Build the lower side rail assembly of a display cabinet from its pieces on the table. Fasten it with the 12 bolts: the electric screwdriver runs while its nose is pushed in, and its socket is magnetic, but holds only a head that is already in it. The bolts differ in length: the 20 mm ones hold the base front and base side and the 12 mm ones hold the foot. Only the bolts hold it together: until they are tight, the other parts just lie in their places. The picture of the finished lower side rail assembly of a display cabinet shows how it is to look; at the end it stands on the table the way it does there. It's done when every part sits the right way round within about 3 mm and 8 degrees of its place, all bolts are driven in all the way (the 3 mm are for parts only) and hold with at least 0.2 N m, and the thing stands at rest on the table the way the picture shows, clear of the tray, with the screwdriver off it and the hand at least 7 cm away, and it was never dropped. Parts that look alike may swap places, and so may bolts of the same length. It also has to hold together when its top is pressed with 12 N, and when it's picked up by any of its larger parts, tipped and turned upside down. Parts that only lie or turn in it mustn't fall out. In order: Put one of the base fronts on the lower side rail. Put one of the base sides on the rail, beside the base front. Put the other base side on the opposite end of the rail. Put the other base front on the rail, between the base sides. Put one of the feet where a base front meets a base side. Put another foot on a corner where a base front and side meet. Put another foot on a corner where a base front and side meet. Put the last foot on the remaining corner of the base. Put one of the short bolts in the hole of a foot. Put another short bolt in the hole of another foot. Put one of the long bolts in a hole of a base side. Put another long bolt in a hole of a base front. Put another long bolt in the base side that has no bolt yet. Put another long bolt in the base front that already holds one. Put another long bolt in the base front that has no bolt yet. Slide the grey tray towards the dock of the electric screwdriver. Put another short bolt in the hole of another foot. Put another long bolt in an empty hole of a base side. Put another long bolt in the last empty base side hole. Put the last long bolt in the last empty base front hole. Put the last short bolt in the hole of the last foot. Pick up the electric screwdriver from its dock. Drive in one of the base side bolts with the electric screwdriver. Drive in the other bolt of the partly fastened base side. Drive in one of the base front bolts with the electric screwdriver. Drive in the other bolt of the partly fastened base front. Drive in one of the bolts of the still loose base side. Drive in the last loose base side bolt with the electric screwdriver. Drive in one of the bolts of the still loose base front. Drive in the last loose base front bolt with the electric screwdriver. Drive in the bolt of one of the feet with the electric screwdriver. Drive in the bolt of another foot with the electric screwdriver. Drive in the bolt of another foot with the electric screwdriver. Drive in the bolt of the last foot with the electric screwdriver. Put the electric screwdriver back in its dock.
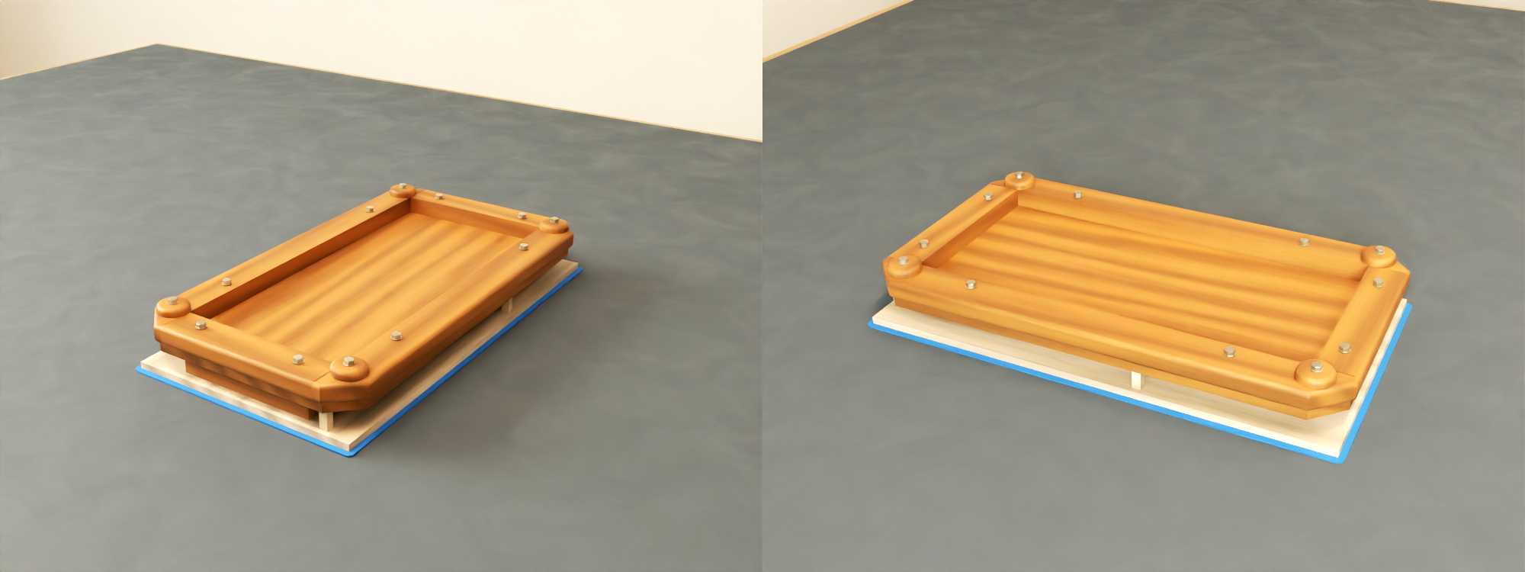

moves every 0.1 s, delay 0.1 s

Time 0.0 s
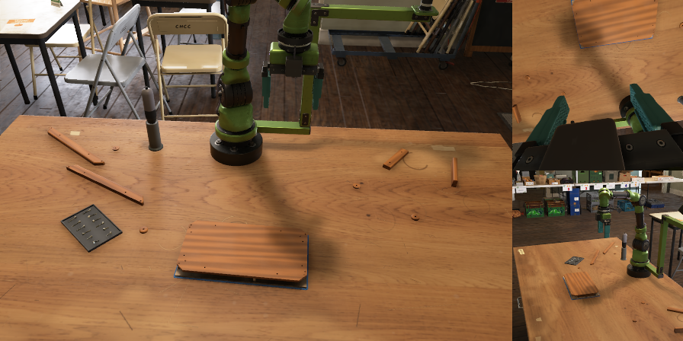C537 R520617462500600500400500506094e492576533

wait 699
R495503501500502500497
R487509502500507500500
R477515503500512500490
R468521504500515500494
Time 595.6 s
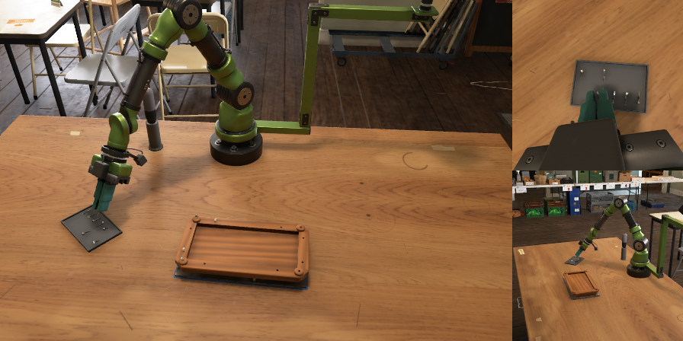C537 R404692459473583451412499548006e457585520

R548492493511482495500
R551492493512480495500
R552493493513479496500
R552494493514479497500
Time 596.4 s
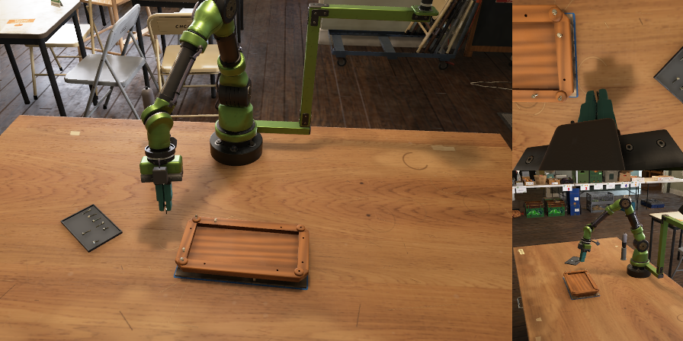C537 R449685454501598480401499488006e479580517

R551497493513479502500
R550497493513479504500e520504489
R549497493512479505500
R549497493512479506500
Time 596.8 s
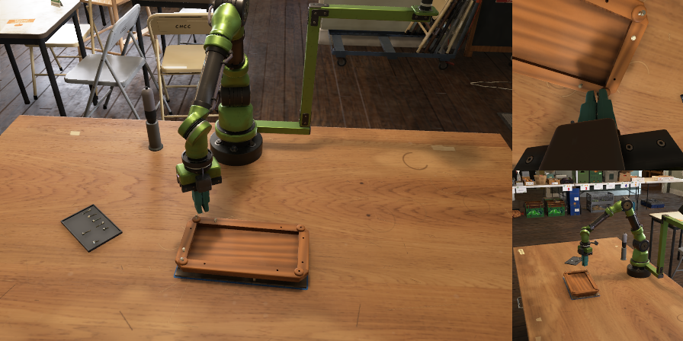C537 R472684451499600500410499457006e487581514

R548498493511480506500
R547499492511480507500
R547500491510479508500
R547501491509479509500
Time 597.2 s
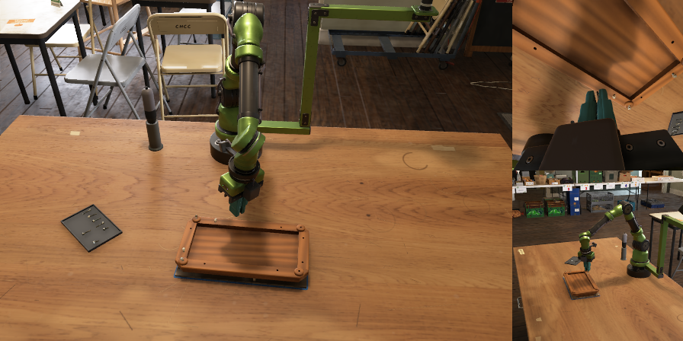C537 R496683448483597516431500428006e500587506

R547502491508479510500
R547502490508479510500
R547503490507479511500
R546504489505480512500
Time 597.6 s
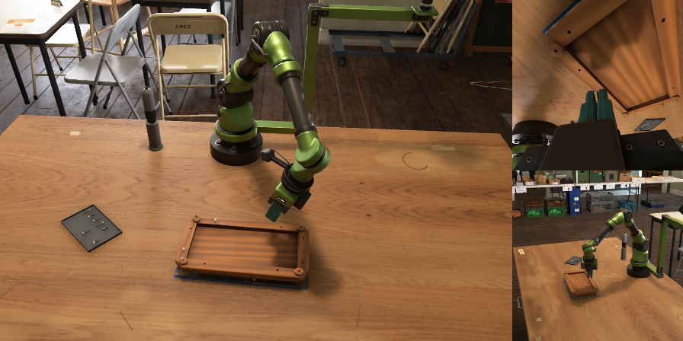C537 R517683445461590518458500409006e514597499

R544505489504480511500
R540506490503482510500
R531508492502485509500
R520512494502490506500
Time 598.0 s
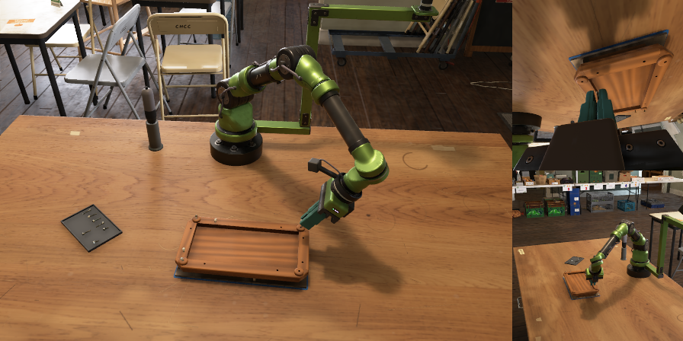C537 R535686441443582509484500401006e528609496

R509513497501494503500
R501512499
R498509500
R498506500
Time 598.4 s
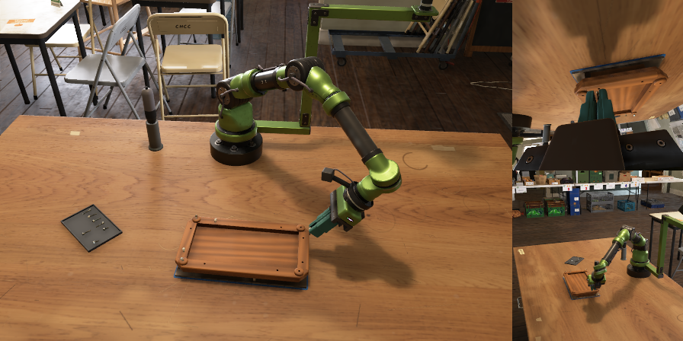C537 R537691440440580507490500401006e531613495

R499503500
hold
hold
hold
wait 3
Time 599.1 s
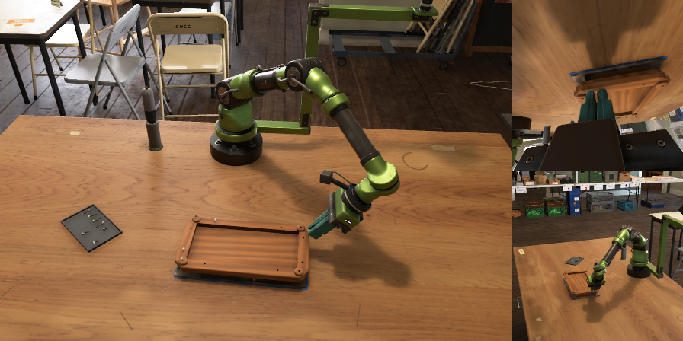C537 R536692440441580507489500401006e531614495

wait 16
R497500500
R495501500
R495501500
R495501500
R495501500
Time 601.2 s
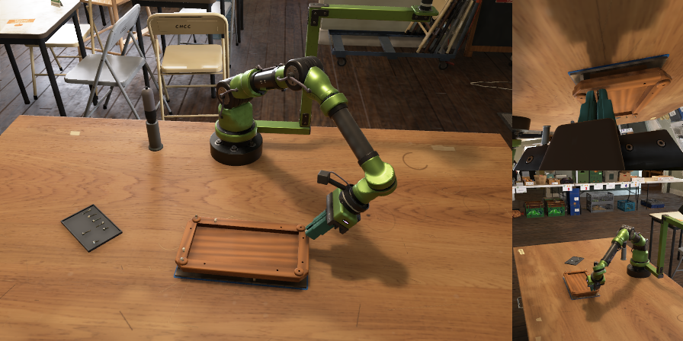C537 R535692440441580507489500401006e530613495

R496501501
R498501501
R500501500
R500502500
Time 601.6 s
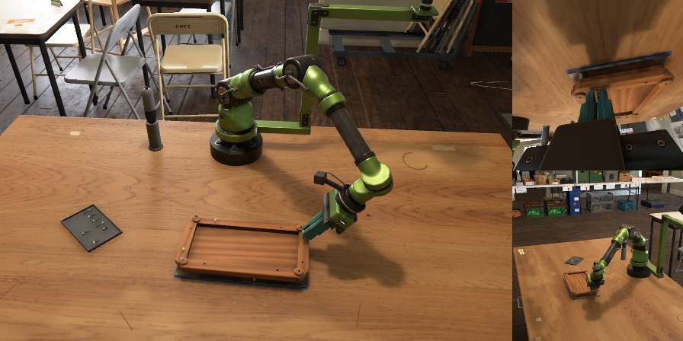C537 R533693440441580507489500401006e529612495

hold
R500501500
R500501500
R500502500
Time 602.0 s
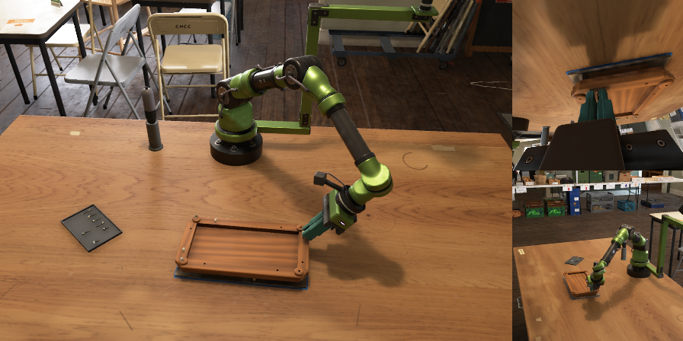C537 R533693440441580507489500401006e529612495

hold
R500501500
R500501500
R500502500
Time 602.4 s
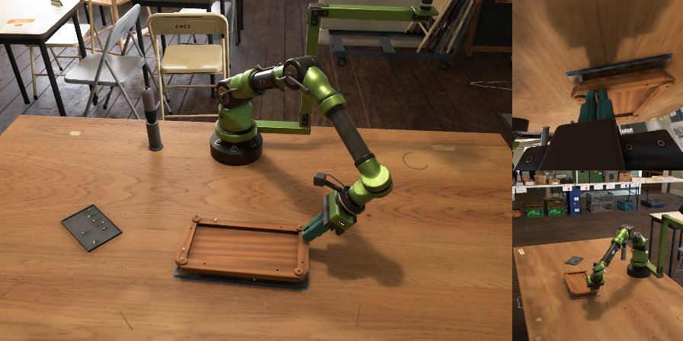C537 R533694440441580507489500401006e530612494

R500502500
R500502500
R500502500
hold
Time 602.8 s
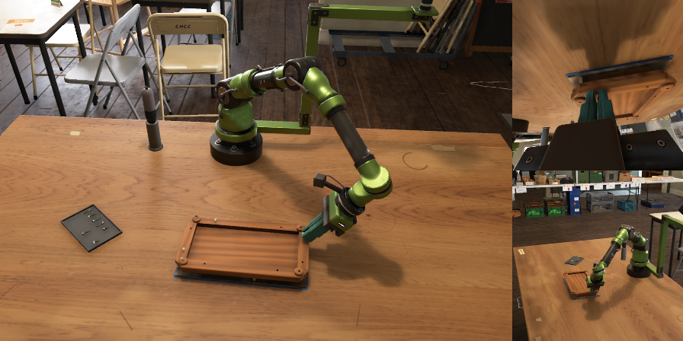C537 R533695440441580507489500401006e530613494

hold
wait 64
R500500500500500500514
R500500500500500500505
hold
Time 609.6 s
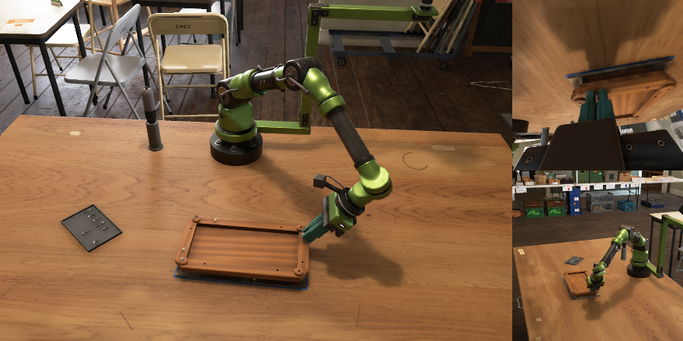C537 R533695440441580507489500401007e530613494

hold
hold
hold
R500499500
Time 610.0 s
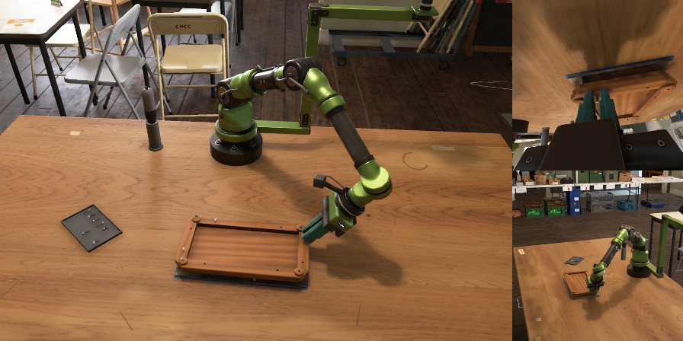C537 R533695440441580507489500401011e530613494

R502491500
R503481500500502499500
R489481504499508495500
R471486510497515491500e476470508
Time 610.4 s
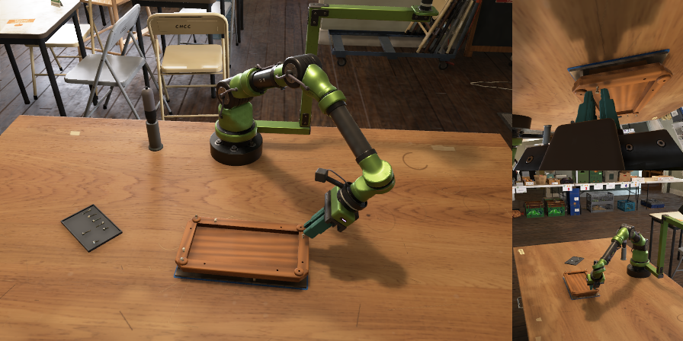C537 R532689441444582509484500401011e527609495

R460489515496520489500
R456491516496522488500
R455493515494523487500
R455494514493523488500
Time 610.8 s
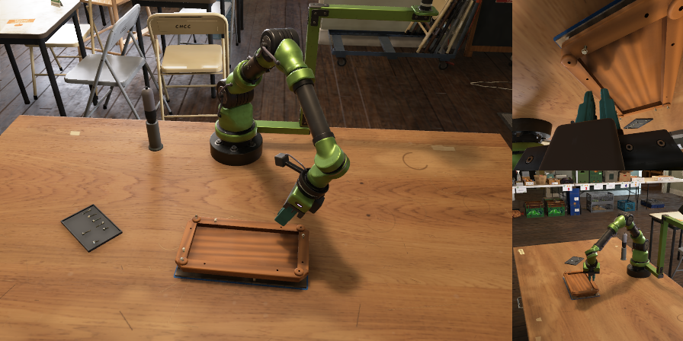C537 R513685447465592518453499412011e511594501

R455496513492523489500
R455497512491523489500
R455498512490522490500
R454499512490522491500
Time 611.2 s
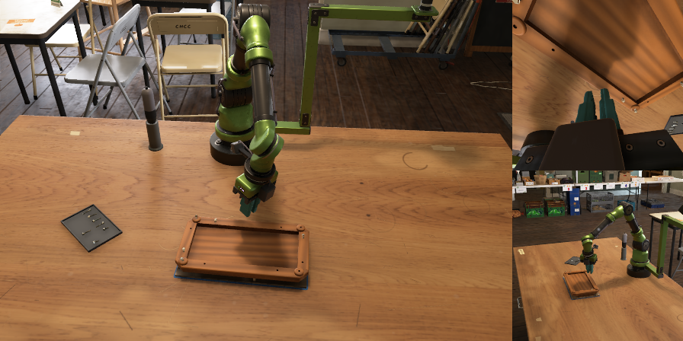C537 R492684452488598513425499434011e497584509

R453500512489523492500
R452501511488523494500
R452502511487523495500
R452501511487523495503
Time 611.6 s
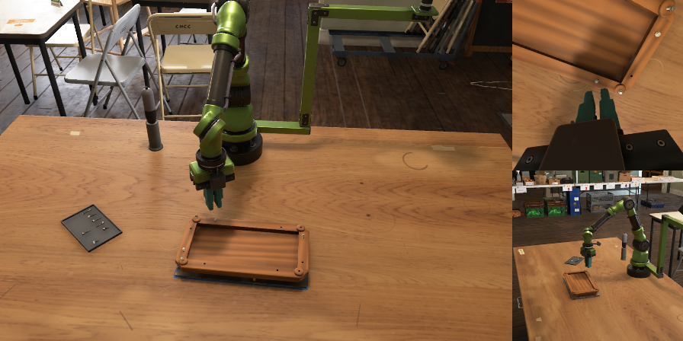C537 R471684456501600497407500464011e487580518

R451501511487522497500
R451502510486522499500
R450502511486523500500
R449503512486523500496
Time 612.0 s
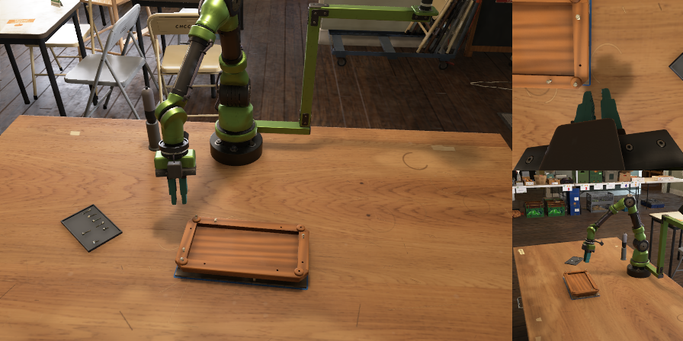C537 R451685460501597478400500495014e482578523

R449504510486522502500
R450506510487522503500
R453507510488520504505
R457506510489518504500
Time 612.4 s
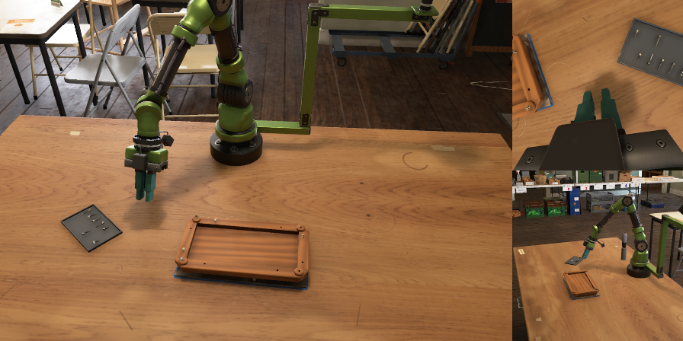C537 R426687465486590458405500532009e473579524

R462505509491517504500
R469505507493514504500
R475505506494511504500
R477505506495510504500e490504495
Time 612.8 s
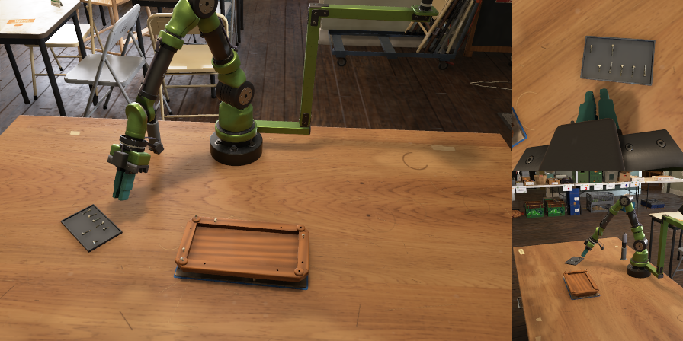C537 R411690468471583453414500552009e465580526

R476505506495511504500
R468505507493513505500
R460506509492516507500
R463508508493515507500
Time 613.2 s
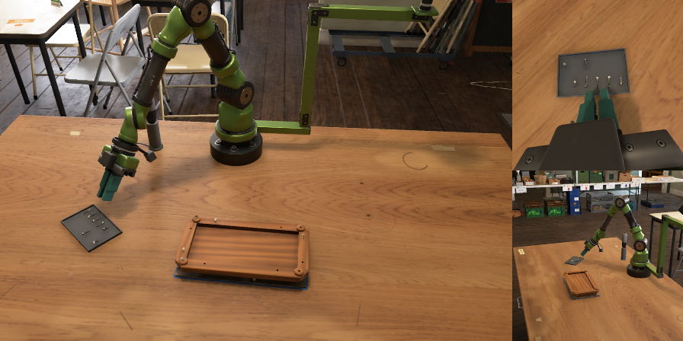C537 R400693471458577452424500566009e463583520

R471510506495511506500e496518469
R483511502497507503500
R492510498e498512482
R497507498
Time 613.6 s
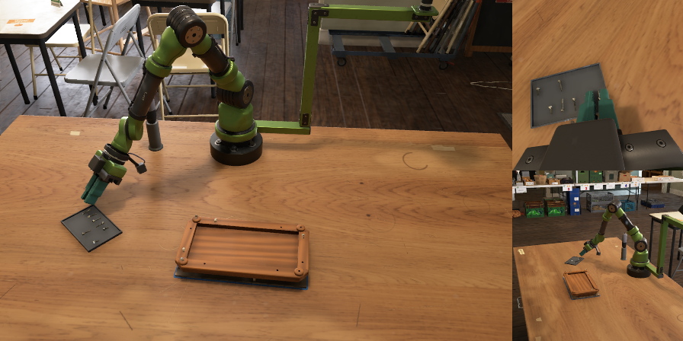C537 R389698472447571454435500576009e461591505

R499505498
hold
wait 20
R500501500
R499503499500501501500
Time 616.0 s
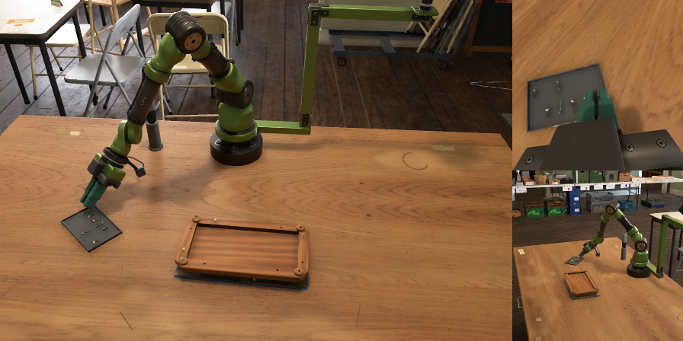C537 R389699472447571454435500576009e461592504

R498505498499502501500e504508487
R498505498
R499505499
R500503499
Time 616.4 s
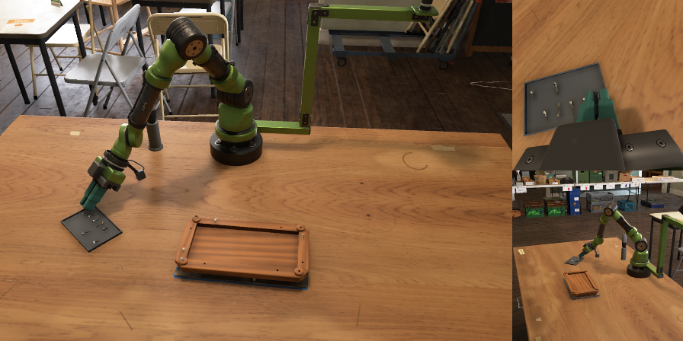C537 R388701471446570454436501577009e461595500

R501502499
R501501499
hold
R501500499
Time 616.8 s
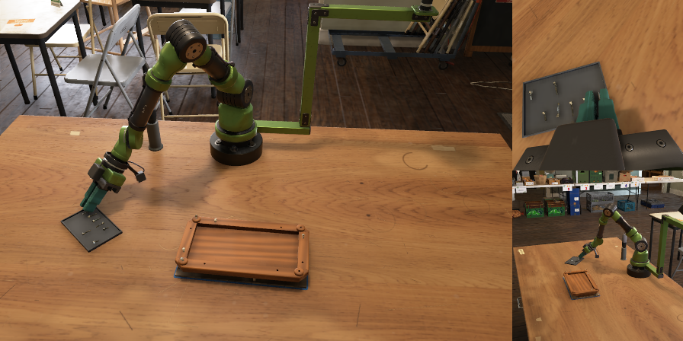C537 R388702471445570454436501577009e461596499

R501501499
R500502500e504504493
R500502500
R500502500
